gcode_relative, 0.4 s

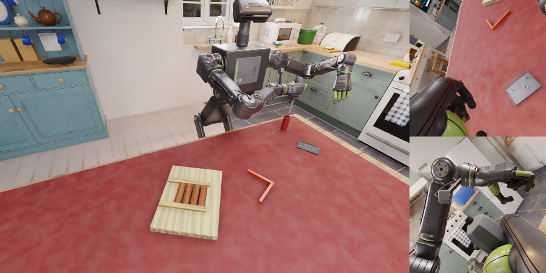R 207 317 292, -50 86 -9, 86 50 4, 3, tips 15 38 122, 17 68 124, 6 43 77, -10 38 74, -22 36 71. L 405 382 249, 17 13 -98, -53 85 2, 22, tips 16 -21 107, 17 -72 108, 6 -44 74, -10 -40 66, -21 -39 59. Base. Camera 945 -668 681, -72 37 -58, 43 90 3

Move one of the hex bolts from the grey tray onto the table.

T1 G91 G1 X-0.5 Y0.3 Z8.2 A0.0 B0.0 C0.0 S0.4
T2 G91 G1 X0.0 Y0.0 Z0.0 A0.0 B0.0 C0.0 S22.2
